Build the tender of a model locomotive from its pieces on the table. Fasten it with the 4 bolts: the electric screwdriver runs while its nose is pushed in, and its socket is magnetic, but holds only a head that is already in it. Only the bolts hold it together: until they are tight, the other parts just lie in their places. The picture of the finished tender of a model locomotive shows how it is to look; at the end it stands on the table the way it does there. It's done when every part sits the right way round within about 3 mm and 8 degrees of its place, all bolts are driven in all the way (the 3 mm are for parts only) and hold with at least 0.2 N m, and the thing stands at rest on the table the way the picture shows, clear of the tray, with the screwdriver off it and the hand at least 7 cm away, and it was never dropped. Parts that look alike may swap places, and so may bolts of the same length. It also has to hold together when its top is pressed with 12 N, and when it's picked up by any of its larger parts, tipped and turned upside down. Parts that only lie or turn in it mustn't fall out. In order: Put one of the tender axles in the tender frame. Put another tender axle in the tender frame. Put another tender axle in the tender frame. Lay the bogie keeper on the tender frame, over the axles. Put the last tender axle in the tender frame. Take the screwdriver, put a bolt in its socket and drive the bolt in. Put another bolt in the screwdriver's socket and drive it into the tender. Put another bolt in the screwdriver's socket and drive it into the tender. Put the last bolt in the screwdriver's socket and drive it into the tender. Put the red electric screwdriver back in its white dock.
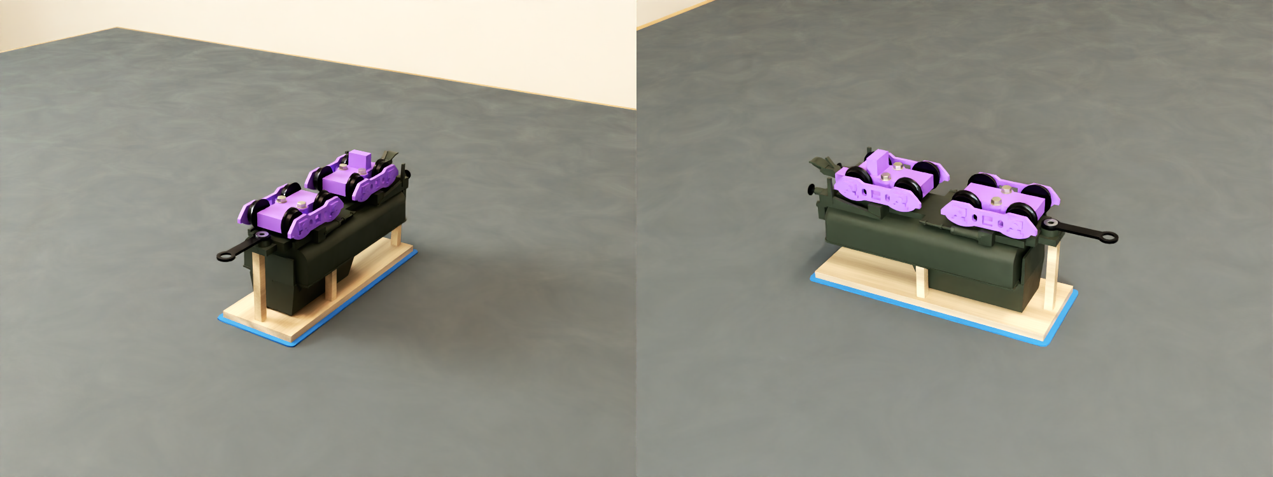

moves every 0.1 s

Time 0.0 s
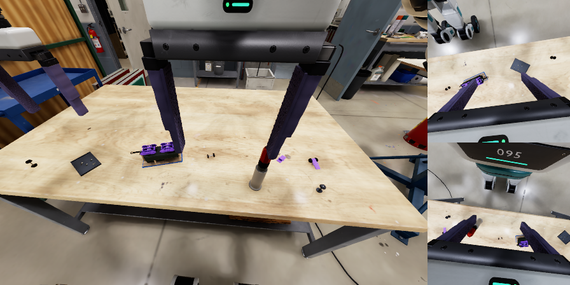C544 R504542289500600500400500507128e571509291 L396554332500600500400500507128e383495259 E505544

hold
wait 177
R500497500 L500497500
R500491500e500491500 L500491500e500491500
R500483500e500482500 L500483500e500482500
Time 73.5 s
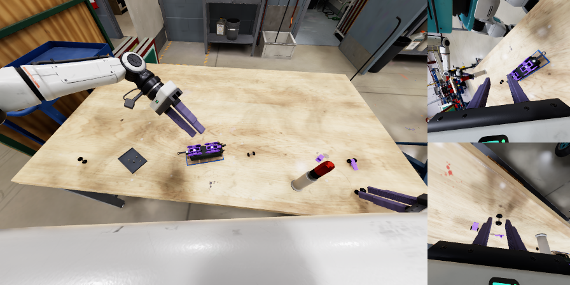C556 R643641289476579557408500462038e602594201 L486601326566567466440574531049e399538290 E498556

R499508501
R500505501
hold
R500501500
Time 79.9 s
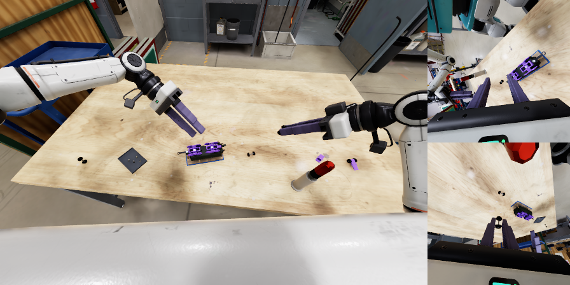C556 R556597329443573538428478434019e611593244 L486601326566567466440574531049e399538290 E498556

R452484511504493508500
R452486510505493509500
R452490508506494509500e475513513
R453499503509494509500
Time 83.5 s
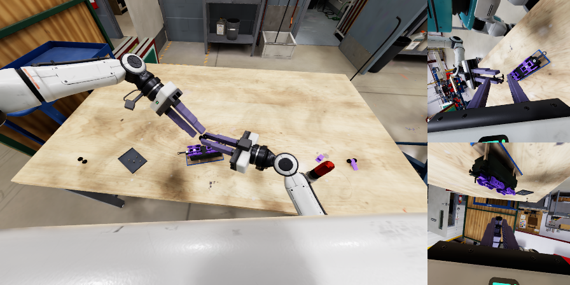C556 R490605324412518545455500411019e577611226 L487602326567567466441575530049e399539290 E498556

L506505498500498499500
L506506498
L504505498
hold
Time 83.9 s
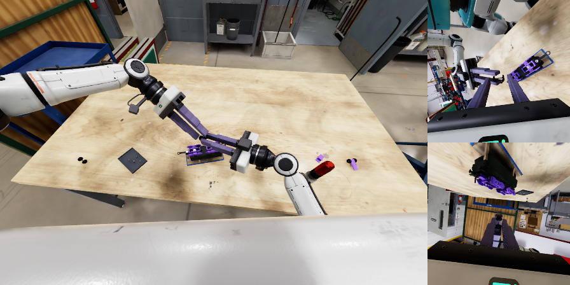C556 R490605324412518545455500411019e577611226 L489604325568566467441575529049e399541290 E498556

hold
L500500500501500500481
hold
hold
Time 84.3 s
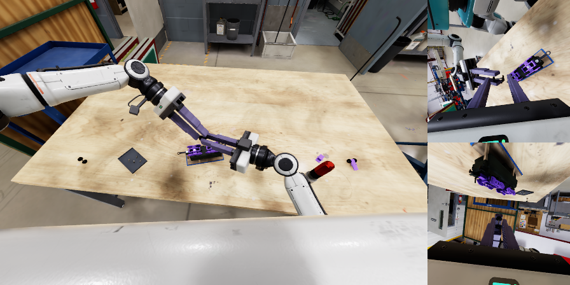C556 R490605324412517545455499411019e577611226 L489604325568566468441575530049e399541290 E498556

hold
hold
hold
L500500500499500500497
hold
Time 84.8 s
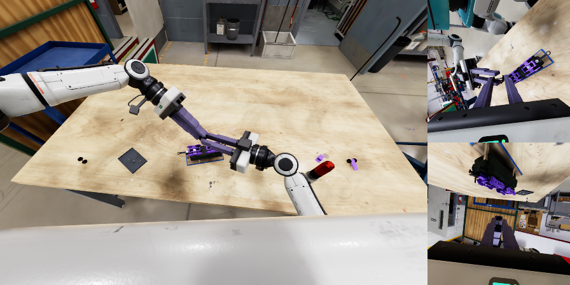C556 R490605324412518545455499411019e577611226 L489604325568566467441575529032e399541290 E498556

hold
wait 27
R500501500501500500515
R500501500501500500514
hold
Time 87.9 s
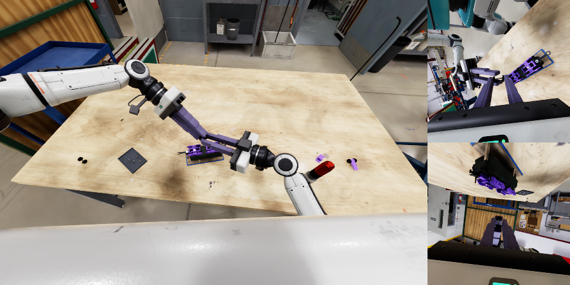C556 R490605324412517545455500411020e577611226 L489604325568566468441575529032e399541290 E498556

R500500500
R501499500 L500500500501500500500
R505499497 L501501501502501501500e502495502
R511498493e506499492 L502502501503504502500
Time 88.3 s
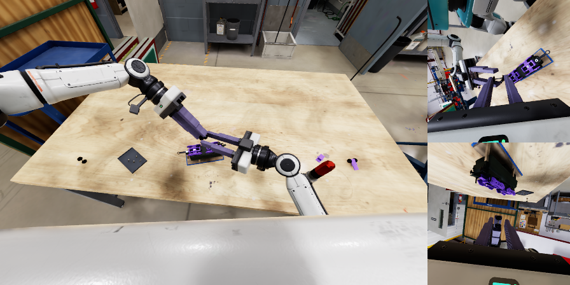C556 R492604323412517545455500411033e578610226 L490604325567567468441574532032e399539290 E498556

R519496489499500499500 L504504500505507504500
R523493488499499497516 L505506501508510506500
R520493489498497493500 L505508502509511508500
R516493491497495489500 L506507502510512508500
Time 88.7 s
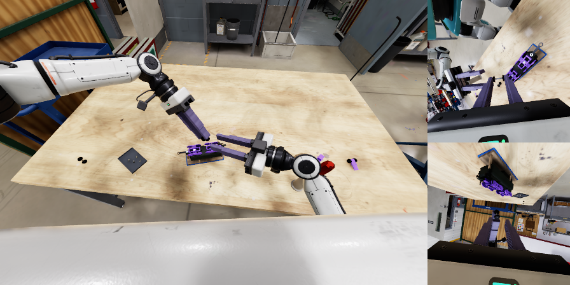C556 R501602318413525542457501410047e585609223 L492607326555577467440563549032e405536294 E498556

R513493493496494486500 L506507502510512507500
R511493495496493485500 L506507502510512507500
R510496498499492486500 L506507502510512508500
R511499501503490487500 L506507502510512508500
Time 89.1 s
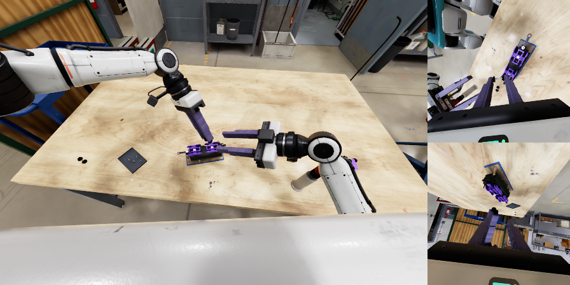C556 R505600317416543533466506406049e594605236 L494610327541586470444550566032e413533297 E498556

R512501502505488488500 L507507503510512507500
R511502502507487489500e511489525 L507507504510512507500
R511502503507487490500 L507508504510512508500
R511502503507487490500 L507507503510512508500
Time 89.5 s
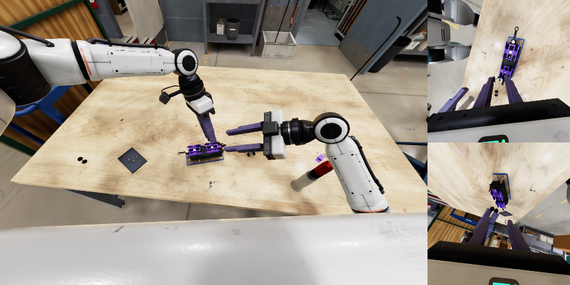C556 R511601318419555521489521403049e600600247 L497613329524595478454531583032e422530300 E498556

R511503504507487489500 L506506503510512507500e521489503
R511503504507487489500e506488522 L505506503509512507500
R511503503507487489500 L506505504510512508500
R511502503508487489500 L508505505510512507500
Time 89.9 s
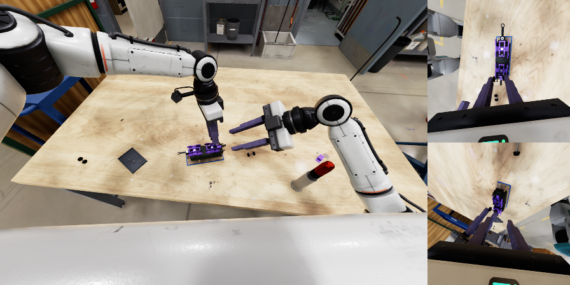C556 R515602319425565513510530405049e603595257 L500616330512599488466515593032e431525301 E498556

R513504503507487489500 L507507503509511507500
R513503504507487489500 L506508504508510506500
R513503504507487490500 L504512503506508505500
R513502505507487490500 L502515502504505503500
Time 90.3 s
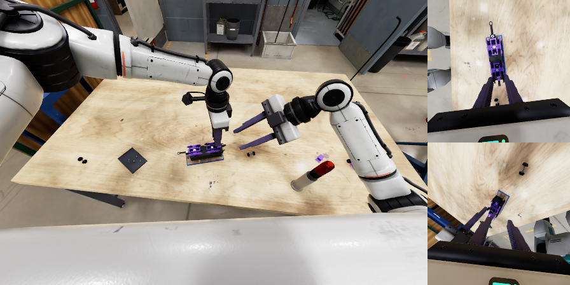C556 R521604321436576506536538415049e605589264 L502620332500600499481501598032e439524301 E498556

R512502505507487489500 L502514501
R512502505508487489500 L501510500
R513502505508487489500 L500505500
R514502505507488489500
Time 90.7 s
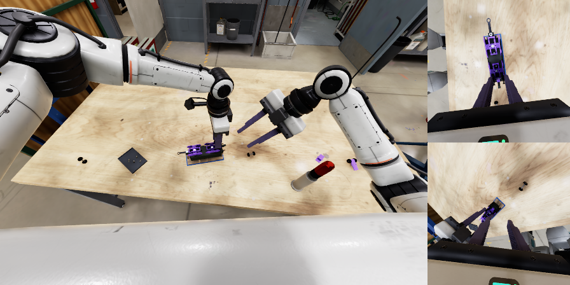C556 R527604324448585504559539429049e605584271 L502624332500600500482500598032e441527302 E498556

R514502505507488489500
R513502505507487489500
R513502506507487489500
R514503506507487489500e507483509
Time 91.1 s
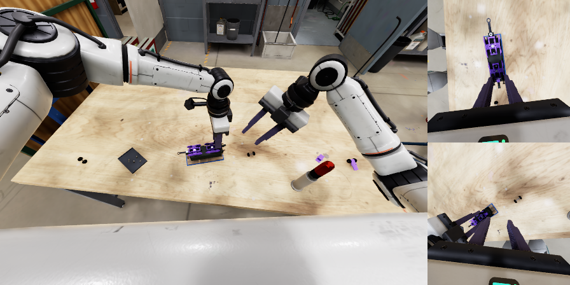C556 R533606326462592505577535446049e606579276 L502624332500600500482500598032e441527302 E498556

R517506506506486490500
R521510506505486491500
R525516506503485492500
R528519507502484492500
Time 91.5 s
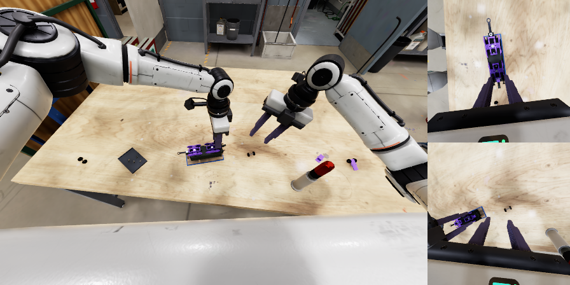C556 R543611329474596504591526467049e609574277 L502624332500600500482500598032e441527302 E498556

R530522507501483492500
R529523506501483493500
R529523505501484493500
R529523505501484492500
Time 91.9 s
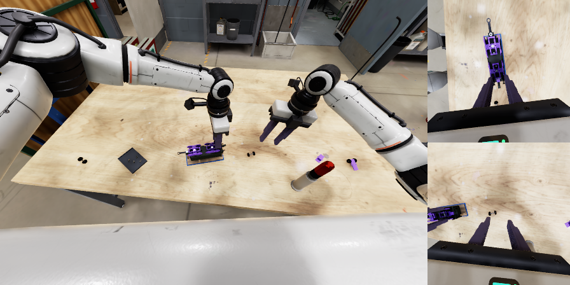C556 R556621332484599499598516492049e612572275 L502624332500600500482500598032e440527302 E498556

R530522506502483492500
R531522508502483492500
R530521508501484492500
R527518507501485493500
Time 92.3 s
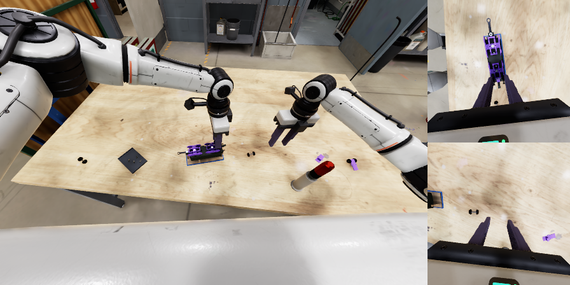C556 R569630335496600499598504517049e614571274 L502624332500600500482500598032e440527302 E498556

R521514506501489495500
R514509504501493496500
R506504503
hold
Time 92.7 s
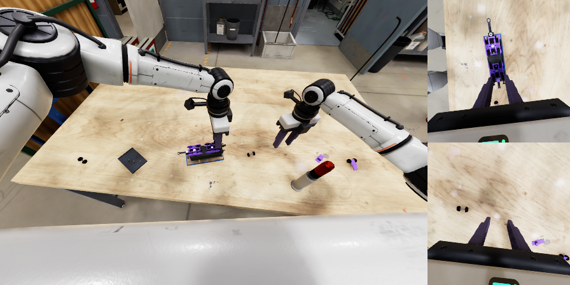C556 R574634337500600499597500526049e614571274 L502624332500600500482500598032e440527302 E498556

hold
hold
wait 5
R500500500500499500500
hold
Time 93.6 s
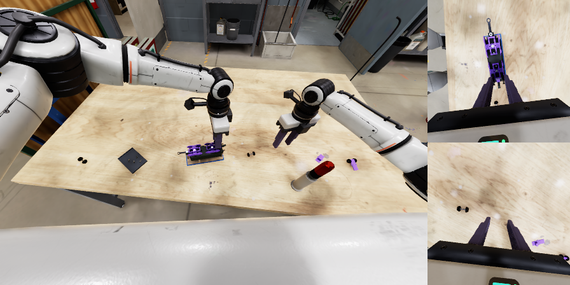C556 R574634337500600500596500527049e614571274 L502624332500600500482500598032e441527302 E498556

hold
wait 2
L499502499
L499504499
L498506499
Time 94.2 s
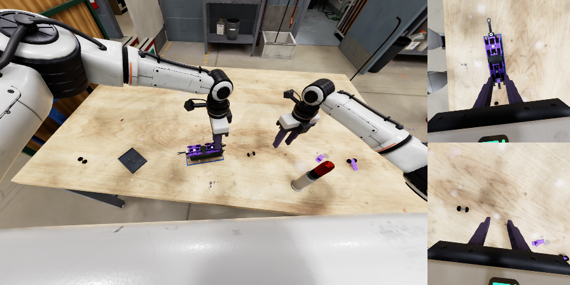C556 R574634337500600500596500527049e614571274 L502625331500600500482500598032e440527302 E498556

L498507499
L499507498
L500506499
L500503500
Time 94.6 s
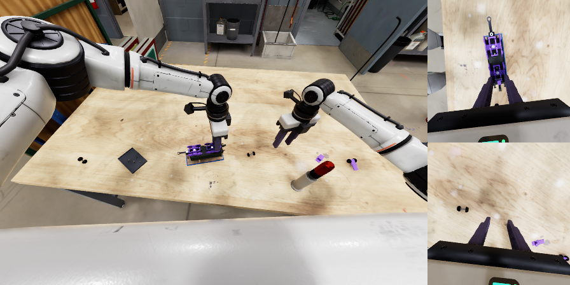C556 R574634337500600500596500527049e614571274 L502628331500600500482500598032e440529302 E498556

L500502500
hold
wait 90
L500500500500500500507
R496501499503500501500
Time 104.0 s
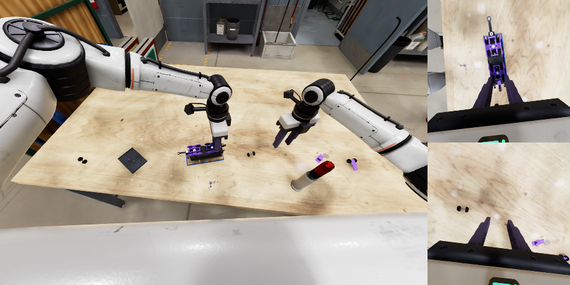C556 R574634337500600500596500527049e614571274 L502628331500600500482500598032e440529302 E498556

R491501498506500502500
R484502496510500502500
R479502495514500503500
R475502494516500504500
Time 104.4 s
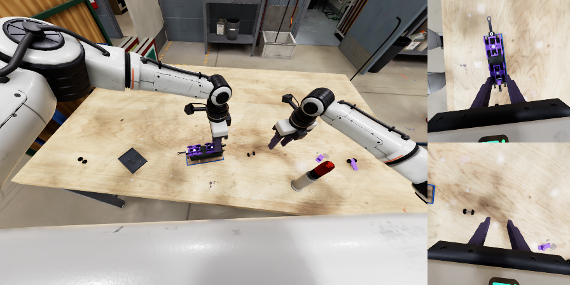C556 R568634336498599511596499527049e618572268 L502628331500600500482500598039e440529302 E498556

R474501494516500505500
R473501494516500505500
R473501494516500505500
R473501493517499505500
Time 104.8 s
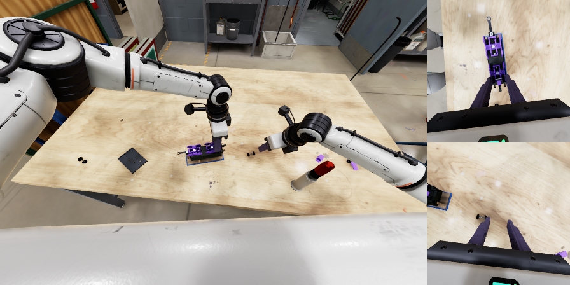C556 R556635332490592538596499526049e621574260 L502628331500600500482500598039e440529302 E498556

R473501493516499505500
R475502493515500504500
R479505495513500504500
R486511498508499503500
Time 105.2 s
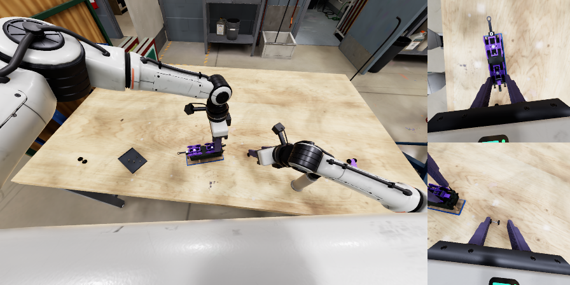C556 R546636330485582556596500527049e620580253 L502628331500600500482500598039e440529302 E498556

R492517501504499501500
R497518502502500500500
R499516502
R499511502
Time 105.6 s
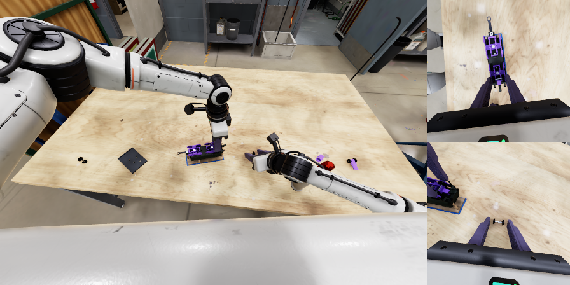C556 R543643330483578560596500527049e618583251 L502628331500600500482500598039e440529302 E498556

R500506501
hold
R501501500
R501501500500500500480
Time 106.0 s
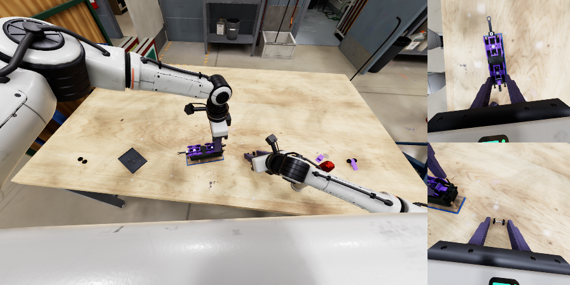C556 R543645330483578560596500527049e618584251 L502628331500600500482500598039e440529302 E498556

hold
R500500500
hold
hold
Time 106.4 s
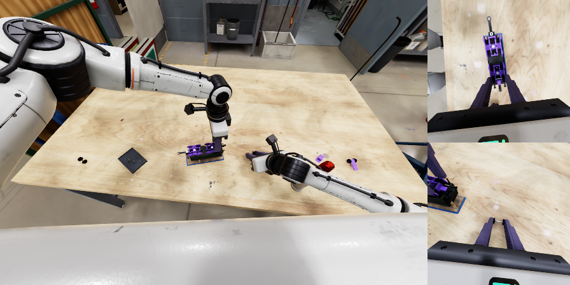C556 R543645330483578560596500527032e618584251 L502628331500600500482500598039e440529302 E498556

hold
hold
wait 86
R500498500 L500499500
R500492500 L500494500
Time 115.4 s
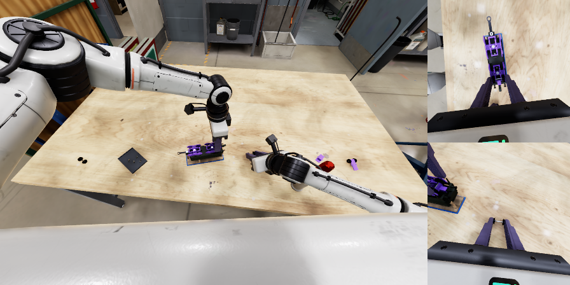C556 R543645330483578560596500527032e618584251 L502628331500600500482500598039e440529302 E498556

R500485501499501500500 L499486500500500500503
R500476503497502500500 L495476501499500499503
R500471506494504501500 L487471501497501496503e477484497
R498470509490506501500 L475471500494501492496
